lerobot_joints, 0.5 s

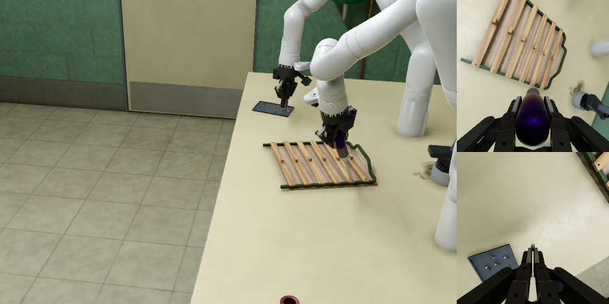R joints -19 39 -20 100 9 41 146, 531 -339 81, 3 12 -99, 52 85 12, 2. L joints -25 30 -48 110 -8 53 36, 374 139 189, -22 -42 -88, -72 -54 44, 36. Camera 543 1535 884, 9 -87 -48, -99 -12 3
{"right_j1.pos": -19.2, "right_j2.pos": 39.2, "right_j3.pos": -20.3, "right_j4.pos": 100.4, "right_j5.pos": 8.6, "right_j6.pos": 41.3, "right_j7.pos": 145.6, "right_grip.pos": 2, "left_j1.pos": -25.2, "left_j2.pos": 30.4, "left_j3.pos": -48.1, "left_j4.pos": 110.2, "left_j5.pos": -7.5, "left_j6.pos": 52.8, "left_j7.pos": 35.6, "left_grip.pos": 42}

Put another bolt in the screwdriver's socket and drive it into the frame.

{"right_j1.pos": -26.4, "right_j2.pos": 40.7, "right_j3.pos": -23.8, "right_j4.pos": 99.7, "right_j5.pos": -4.4, "right_j6.pos": 48.0, "right_j7.pos": 141.7, "right_grip.pos": 0, "left_j1.pos": -26.2, "left_j2.pos": 29.3, "left_j3.pos": -48.6, "left_j4.pos": 106.7, "left_j5.pos": -8.2, "left_j6.pos": 57.8, "left_j7.pos": 35.7, "left_grip.pos": 0}
